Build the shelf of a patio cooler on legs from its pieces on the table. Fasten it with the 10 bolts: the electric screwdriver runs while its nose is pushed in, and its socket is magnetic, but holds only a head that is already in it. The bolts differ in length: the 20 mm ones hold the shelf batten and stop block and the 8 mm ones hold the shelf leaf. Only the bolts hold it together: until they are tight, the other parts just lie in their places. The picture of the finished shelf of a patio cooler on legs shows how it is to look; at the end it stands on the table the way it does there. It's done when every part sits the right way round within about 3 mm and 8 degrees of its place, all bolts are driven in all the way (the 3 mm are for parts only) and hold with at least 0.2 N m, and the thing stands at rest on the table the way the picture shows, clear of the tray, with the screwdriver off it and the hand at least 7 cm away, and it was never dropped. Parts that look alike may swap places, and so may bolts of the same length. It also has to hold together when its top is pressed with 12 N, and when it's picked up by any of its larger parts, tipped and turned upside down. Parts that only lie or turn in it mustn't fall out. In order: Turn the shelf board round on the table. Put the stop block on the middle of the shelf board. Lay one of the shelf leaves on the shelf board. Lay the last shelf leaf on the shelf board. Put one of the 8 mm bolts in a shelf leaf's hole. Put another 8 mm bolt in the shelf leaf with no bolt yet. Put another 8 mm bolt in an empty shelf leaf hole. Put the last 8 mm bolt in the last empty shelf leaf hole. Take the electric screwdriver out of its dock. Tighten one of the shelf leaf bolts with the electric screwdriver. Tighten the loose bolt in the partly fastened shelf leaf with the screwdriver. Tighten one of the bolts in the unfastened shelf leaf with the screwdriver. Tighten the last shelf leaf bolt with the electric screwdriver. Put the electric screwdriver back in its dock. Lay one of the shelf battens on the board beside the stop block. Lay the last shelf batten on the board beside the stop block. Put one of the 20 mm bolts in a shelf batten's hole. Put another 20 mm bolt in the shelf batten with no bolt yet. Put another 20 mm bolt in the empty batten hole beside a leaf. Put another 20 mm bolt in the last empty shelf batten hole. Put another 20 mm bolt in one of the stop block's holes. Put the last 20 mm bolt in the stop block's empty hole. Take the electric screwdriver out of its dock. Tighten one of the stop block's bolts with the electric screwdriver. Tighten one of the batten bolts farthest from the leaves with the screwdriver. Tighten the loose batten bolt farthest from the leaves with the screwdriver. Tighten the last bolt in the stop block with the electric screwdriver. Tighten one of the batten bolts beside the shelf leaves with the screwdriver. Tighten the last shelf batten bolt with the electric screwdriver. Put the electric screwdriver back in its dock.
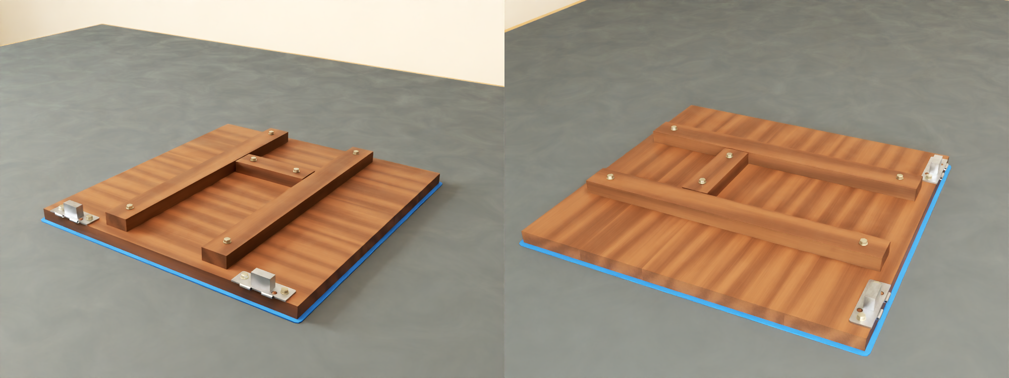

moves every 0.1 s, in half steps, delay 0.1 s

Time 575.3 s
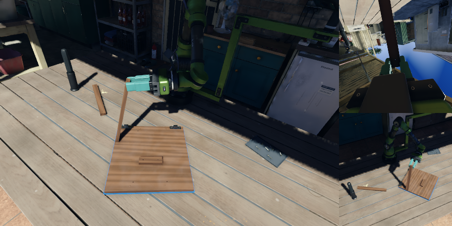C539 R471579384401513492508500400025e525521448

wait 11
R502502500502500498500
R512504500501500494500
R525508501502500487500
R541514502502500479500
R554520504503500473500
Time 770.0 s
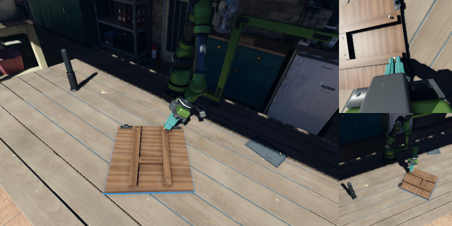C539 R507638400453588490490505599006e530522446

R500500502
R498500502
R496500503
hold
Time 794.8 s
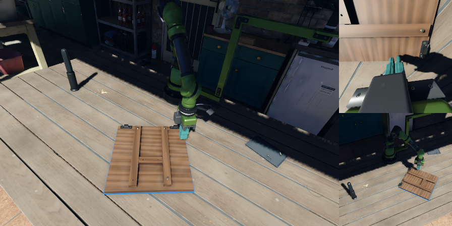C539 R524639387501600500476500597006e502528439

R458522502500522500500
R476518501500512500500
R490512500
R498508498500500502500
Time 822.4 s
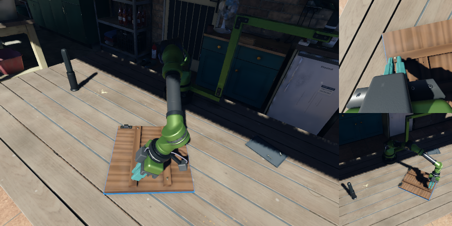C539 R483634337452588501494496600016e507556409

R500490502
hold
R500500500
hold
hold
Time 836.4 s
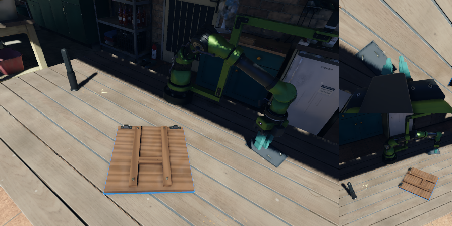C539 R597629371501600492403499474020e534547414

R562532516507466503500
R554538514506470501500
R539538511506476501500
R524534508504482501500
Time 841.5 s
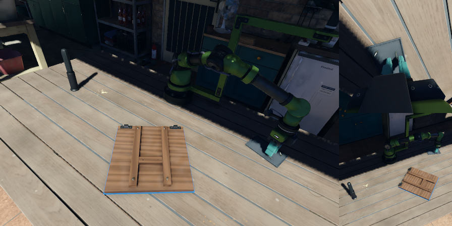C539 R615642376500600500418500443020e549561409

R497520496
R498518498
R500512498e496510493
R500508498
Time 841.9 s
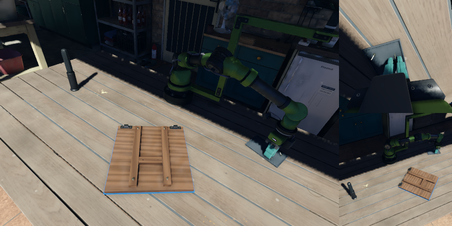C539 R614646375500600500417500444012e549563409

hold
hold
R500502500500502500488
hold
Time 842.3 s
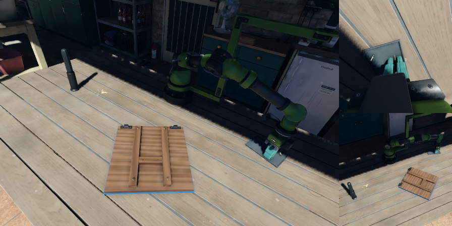C539 R614647375500600500417500444012e549564408

hold
hold
hold
hold
hold
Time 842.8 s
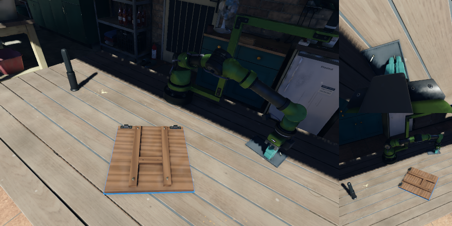C539 R614647375500600500417500445007e548564408

hold
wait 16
R498496500500498500500
R496490501
R485480499500494500500
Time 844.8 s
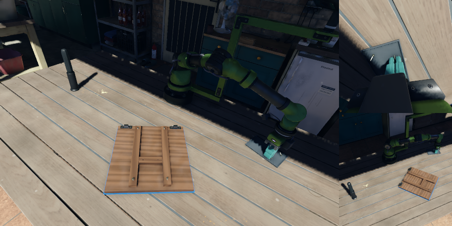C539 R614647375500600500417500444006e548564408

R471470500500488500500
R451468498500482500500
R434470497500476500500
R422478495500474500500
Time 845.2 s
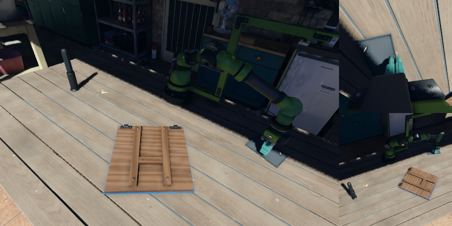C539 R606641375500600500424500435006e542558409

R415486494500474502500
R411490495502474502500e428478506
R411492495502474502500
R409492493500472500500
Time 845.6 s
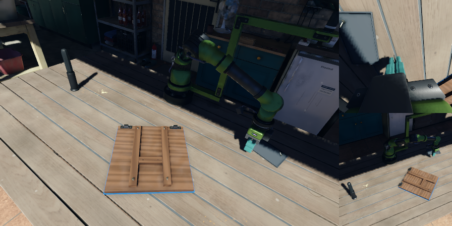C539 R587637374500600500438500421006e527551410

R409494493500472500500
R409496492500474502500
R409498492500474502500
R409502493500472500500e437494521
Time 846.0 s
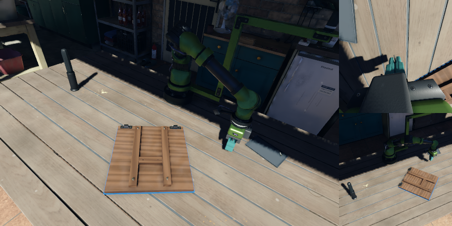C539 R567636372500600499456499410006e512546414

R408504498502472500500
R408504500502474502500
R410504497500474502500
R411504495500474502500
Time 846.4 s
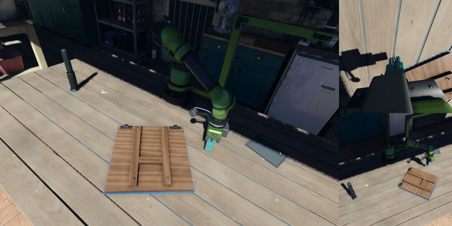C539 R547637372500600500475500403006e499545420

R413506495500474500500
R415512494500472500500e451510522
R420518495500474502500
R434522497500476502500
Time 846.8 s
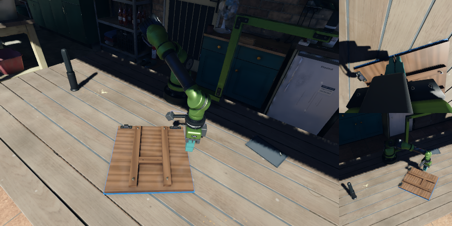C539 R530638371500600500493500400006e488545426

R449524498500480500500
R469522498500488500500
R487514498
R498508498
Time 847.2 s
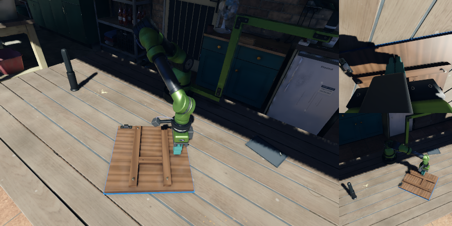C539 R519643370500600500508500400006e482548427

hold
R502504500
hold
hold
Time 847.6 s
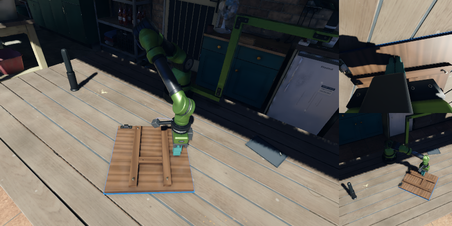C539 R518645370500600500508500400006e482548427

hold
hold
hold
hold
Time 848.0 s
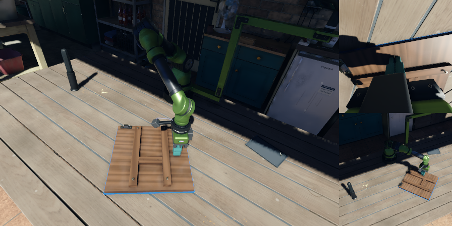C539 R518645370500600500508500400006e482548427

hold
hold
R500500500500500500515
R500500500500500500508
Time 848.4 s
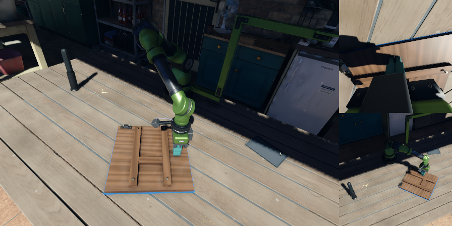C539 R518645370500600500508500400006e482548427

hold
hold
hold
hold
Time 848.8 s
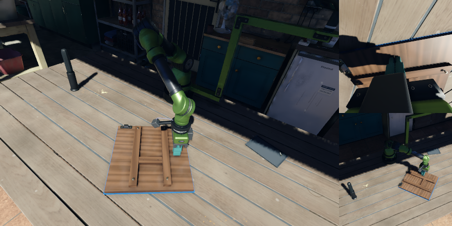C539 R518645370500600500508500400006e482548427

hold
hold
hold
hold
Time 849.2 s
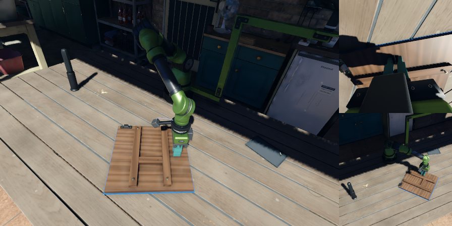C539 R518645370500600500508500400014e482548427

hold
hold
hold
hold
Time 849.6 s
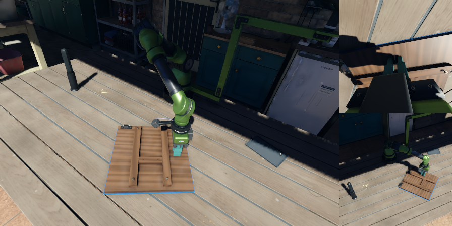C539 R518645370500600500508500400014e482548427

hold
hold
hold
hold
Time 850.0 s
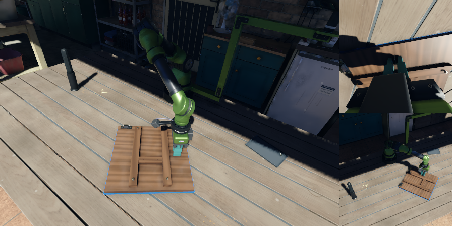C539 R518645370500600500508500400014e482548427

hold
hold
hold
hold
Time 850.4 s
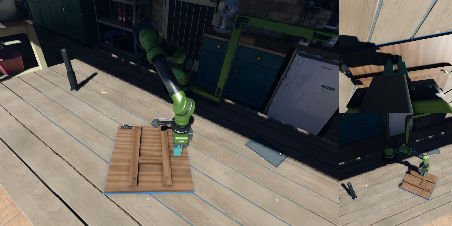C539 R518645370500600500508500400014e482548427

hold
hold
hold
hold
hold
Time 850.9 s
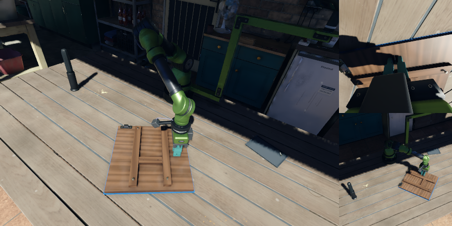C539 R518645370500600500508500400014e482548427

hold
hold
hold
hold
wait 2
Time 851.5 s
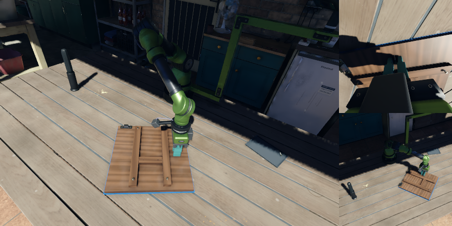C539 R518645370500600500508500400014e482548427

hold
hold
hold
hold
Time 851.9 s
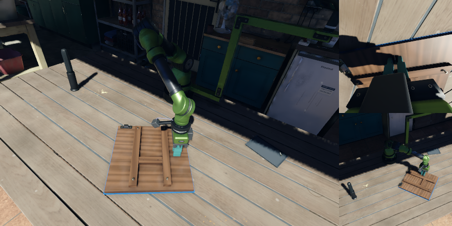C539 R518645370500600500508500400014e482548427

hold
hold
hold
hold
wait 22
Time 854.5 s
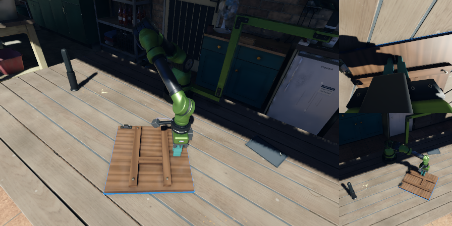C539 R518645370500600500508500400014e482548427

hold
hold
hold
hold
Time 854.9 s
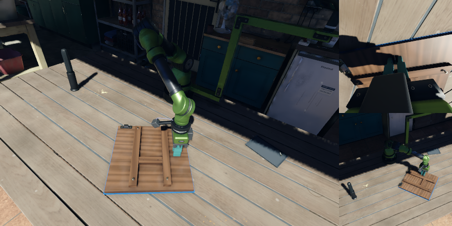C539 R518645370500600500508500400014e482548427

R500498500500502500500
R500494500500506502506
R500488500499512504500
R500488500499520506500
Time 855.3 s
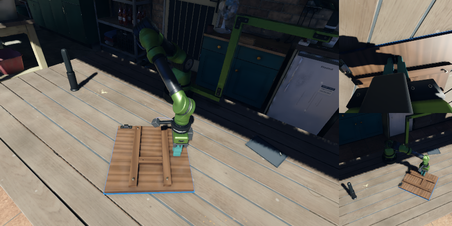C539 R518644370499600500506500400014e483548427

R502490500500528508500
R502492500500534510500
R500492500502534510500e518496490
R498494500502534510500
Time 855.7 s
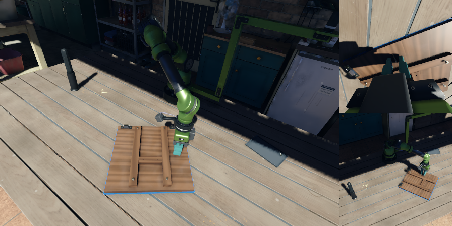C539 R519642370493600500486499401020e487545427

R500496500504536509500
R500494498504536511500
R500494500504534511500
R502496500504534509500
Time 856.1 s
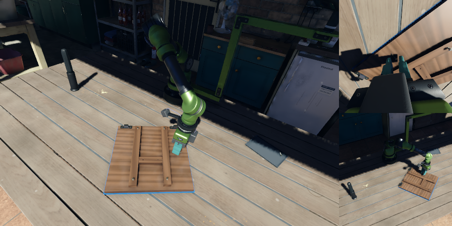C539 R518641370486599506460500408020e491544424

R502496500506534509500
R500496500506534509500
R500496500506534509500
R500496500507534507500
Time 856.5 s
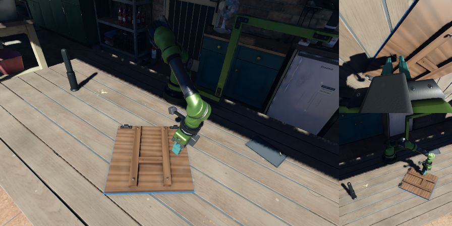C539 R519639370482597514438500422020e496545421

R502496502507534507500e507514484
R502496502507536507500
R500496500509534506500
R500496498509534506500
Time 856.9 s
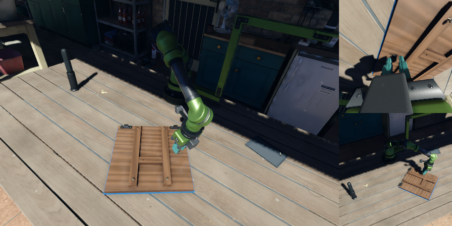C539 R519639370482595525419500441020e498548417

R502496500509534504500
R500496500509534504500
R500496500509534504500
R500496500511534504500
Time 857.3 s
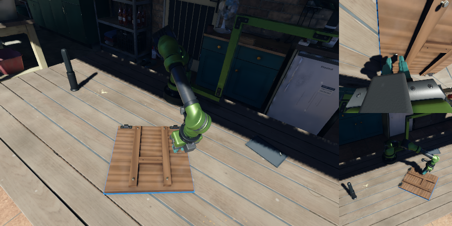C539 R519638370486592536407500464020e500551414

R502496500511534502500
R502496500511536502500
R500498500510536500500
R500498500510534500500
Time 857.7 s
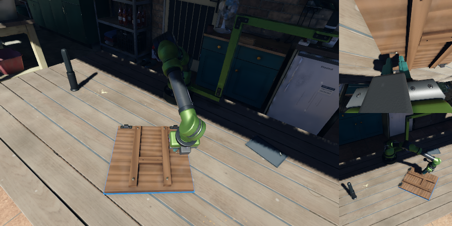C539 R519637370495589546400500490020e501554412

R500496500510534500500e486520493
R502496500510534500500
R502496500510534498500
R502498500511534496500
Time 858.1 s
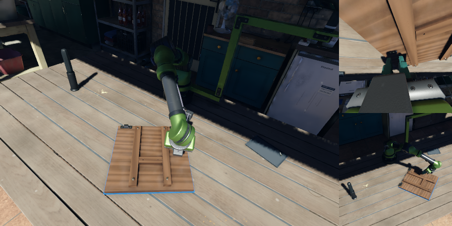C539 R519636370508585552401500516020e499558410

R500498500511536496500
R500498500509536496500
R500500500509534496500
R500500500509534496500
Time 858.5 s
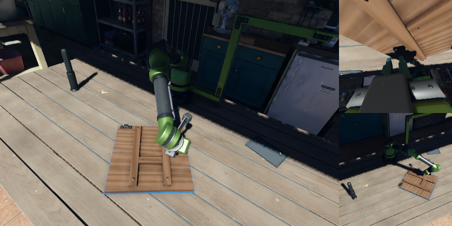C539 R520635370523580555408500539020e495561410

R502498500509534494500
R502498500509534492500
R502498500507534493500
R500500500507536493500
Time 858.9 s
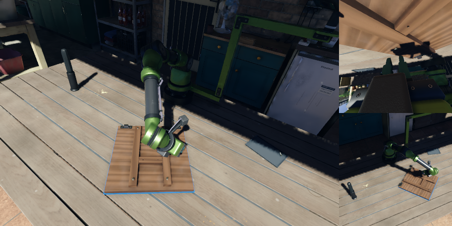C539 R520635370543574551423500564020e490562412

R500500500507536493500
R500500500507534493500e465500521
R502498500506534491500
R502498500506534491500
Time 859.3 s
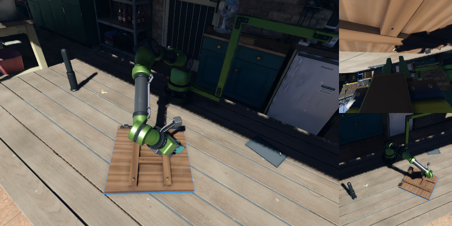C539 R520635370559569541443500582020e484562416

R502498500504534491500
R500500500502534491500
R500502500502534489500
R500502500502532489500
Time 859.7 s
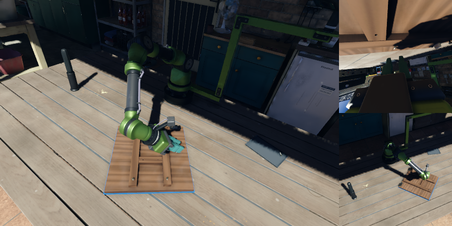C539 R520635369573563526466500594020e477560422

R500504500502528491500
R500506500501522494500
R500506502501514496500
R500506502
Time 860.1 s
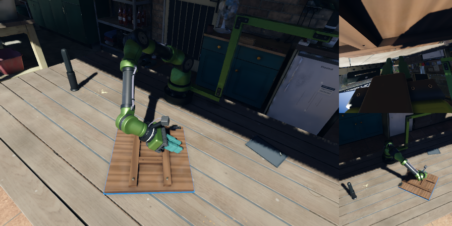C539 R520636369581558511487500599020e473558427

R500504500500502500500
hold
R500500500
hold
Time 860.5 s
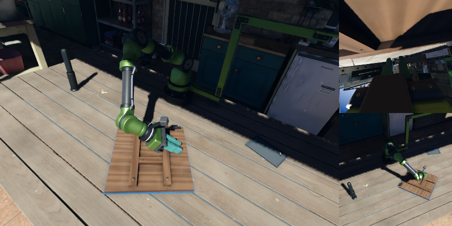C539 R520636370582557508490500599020e472558428

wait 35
R500500500500500500492
R500502502
R500508502
R501514504
R501520504
R500518502
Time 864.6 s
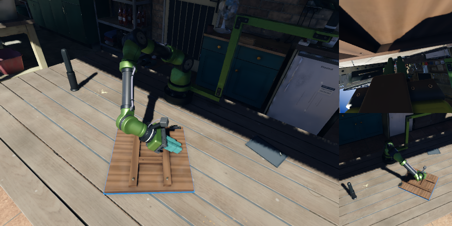C539 R520638370582557508490500599012e472559428

R500514500
R500510500
R500508500
hold
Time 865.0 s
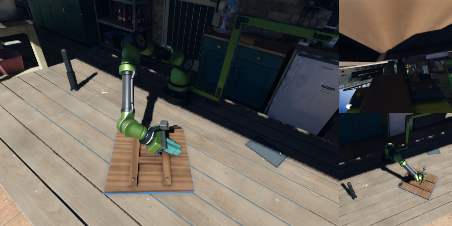C539 R520641370582557508490500599012e471561427

hold
R500500500500500500488
hold
hold
hold
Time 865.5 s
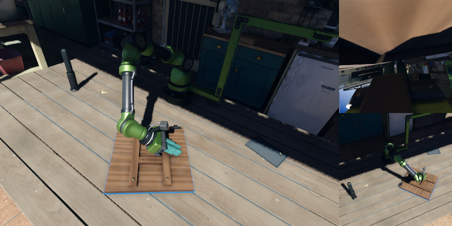C539 R520642370582557508490500599011e471561427

hold
hold
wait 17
R500496500
R500490500500500502500
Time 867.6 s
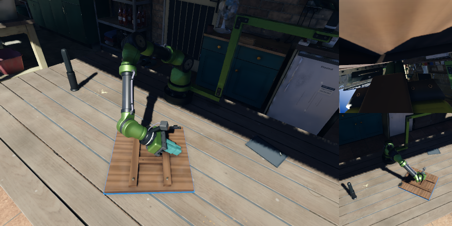C539 R520642370582557508490500599006e471561427

R500482498500500508500
R498478498497500515500
R496478499496500521500
R493480497497500527500e529452511
